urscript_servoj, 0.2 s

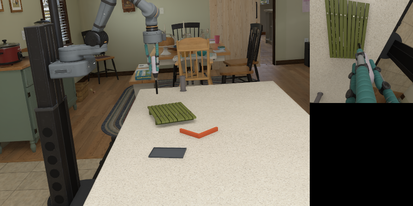R joints -1 14 20 112 -15 57 -2, 535 -75 283, -1 0 -100, -44 -90 0, 34. Torso joints 833. Base. Camera 708 -2013 631, -9 96 -27, 99 7 -8
servoj([-0.0131, 0.2530, 0.3488, 1.9529, -0.2601, 0.9864, -0.0395])
rq_move(188)
set_torso([0.833])
set_base([0.000, 0.000, 0.0000])

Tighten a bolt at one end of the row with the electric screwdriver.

servoj([-0.0136, 0.2527, 0.3461, 1.9529, -0.2615, 0.9893, -0.0392])
rq_move(255)
set_base([0.000, -0.009, 0.0000])
